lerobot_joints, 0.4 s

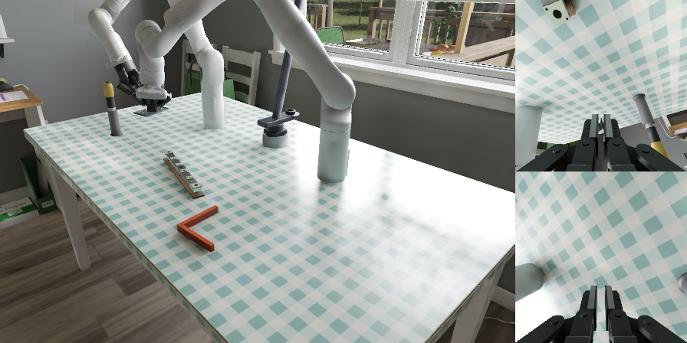R joints -17 24 15 110 -13 67 95, 339 -431 926, -23 27 -93, 79 -51 -34, 8. L joints 47 40 13 85 -55 56 -65, 406 -189 949, -19 -58 -79, 87 -47 13, 5. Camera 981 1032 1339, -59 -68 -44, -76 65 -1
{"right_j1.pos": -16.5, "right_j2.pos": 23.8, "right_j3.pos": 14.9, "right_j4.pos": 110.3, "right_j5.pos": -13.0, "right_j6.pos": 67.3, "right_j7.pos": 94.5, "right_grip.pos": 9, "left_j1.pos": 47.4, "left_j2.pos": 39.8, "left_j3.pos": 12.7, "left_j4.pos": 84.8, "left_j5.pos": -55.3, "left_j6.pos": 55.6, "left_j7.pos": -65.3, "left_grip.pos": 6}

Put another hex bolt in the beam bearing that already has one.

{"right_j1.pos": -23.2, "right_j2.pos": 22.2, "right_j3.pos": 21.9, "right_j4.pos": 113.8, "right_j5.pos": -10.3, "right_j6.pos": 62.2, "right_j7.pos": 90.4, "right_grip.pos": 11, "left_j1.pos": 49.8, "left_j2.pos": 37.6, "left_j3.pos": 12.1, "left_j4.pos": 87.7, "left_j5.pos": -46.2, "left_j6.pos": 50.6, "left_j7.pos": -49.2, "left_grip.pos": 0}
